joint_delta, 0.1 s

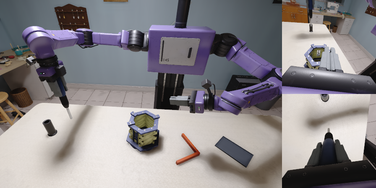R joints 127 85 62 93 53 122 52, 451 -511 301, -1 4 -100, -100 -7 1, 34. L joints 60 47 106 109 -25 -58 119, 406 -23 275, -27 -93 -26, -96 28 0, 4. Torso joints 783. Base. Camera 889 -95 620, -82 -12 -56, -15 99 1

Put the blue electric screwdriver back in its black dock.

R497496484389491484398491 L499500500500500500499503 B500500500
